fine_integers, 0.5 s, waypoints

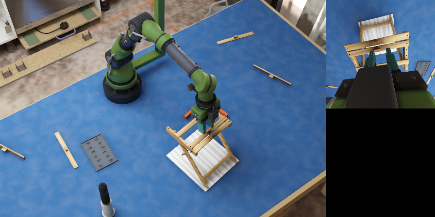R 483 65 245, 13 1 -99, 14 -99 1, 30. Camera 1139 -574 1605, -48 33 -81, 57 82 0
48339,6494,24512,31276,2177,1986,2971

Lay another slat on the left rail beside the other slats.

46194,-4596,25563,31005,-1763,1940,3571
